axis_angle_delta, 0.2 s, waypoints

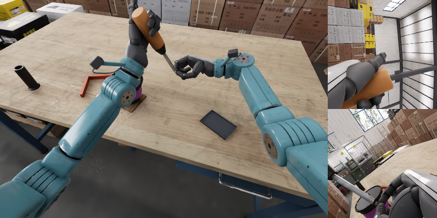R 634 -37 155, -46 86 -23, 88 47 0, 0, tips 18 39 106, 20 51 108, 7 45 63. L 592 3 370, 0 -69 72, -99 -8 -8, 0, tips 65 -96 78, 20 -28 80, 4 -26 67. Base. Head 0 50. Camera 186 0 502, 64 0 -77, 0 -100 0

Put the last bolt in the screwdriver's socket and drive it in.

right position: 0.0 0.0 0.1; gripper: 0.0; thumb: 0.2 1.2 -0.8; index: 0.2 -1.1 -0.7; middle: 0.0 0.0 0.1
left position: 0.0 0.0 0.1; rotation: 0.91 -0.42 0.00 0.2; thumb: 0.0 0.1 0.2; index: 0.1 -0.1 -1.0; middle: 0.0 -0.4 -0.8
